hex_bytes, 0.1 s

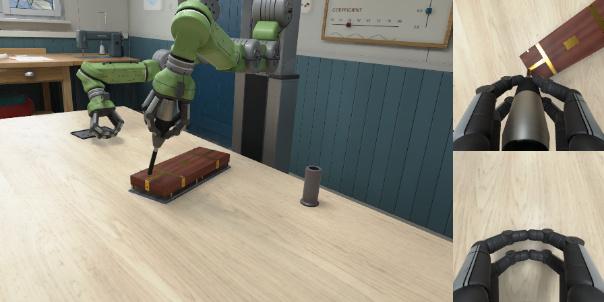R -395 395 1271, 38 81 -45, -76 0 -65, 0, tips 18 -6 130, 18 5 130, -18 6 131, -18 -6 130. L -143 242 855, -28 95 10, 89 22 41, 12, tips 19 13 145, 18 -15 145, -18 -12 144, -18 12 144. Base. Camera 423, 1 32 95, 100 -5 0

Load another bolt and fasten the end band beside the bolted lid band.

800800800800800800FFF8008008008008008008008008008008008007F77FC807800800800FF3800800800800800800800800800800800800800800800
